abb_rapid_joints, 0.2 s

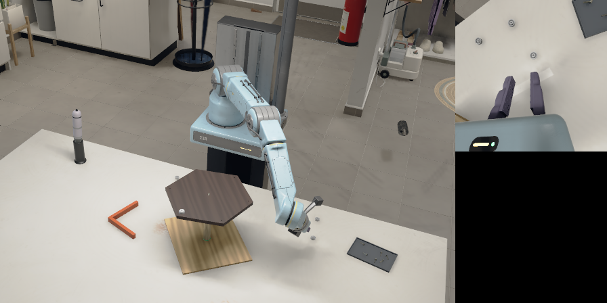R joints -37 78 -2 47 4 100 12, 495 457 87, -63 22 -75, 33 94 0, 28. Torso joints 585. Base. Camera 1853 623 1266, -79 -27 -56, -36 93 6
MoveAbsJ [-37.2,78.0,-1.6,46.8,4.4,100.3,11.6], vmax, fine, tool0;
g_MoveTo 27.8;
Set_torso [585.1];
Set_base [0.0,0.0,0.0];

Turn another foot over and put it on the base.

MoveAbsJ [-37.9,79.3,0.3,51.4,14.2,91.2,17.6], vmax, fine, tool0;
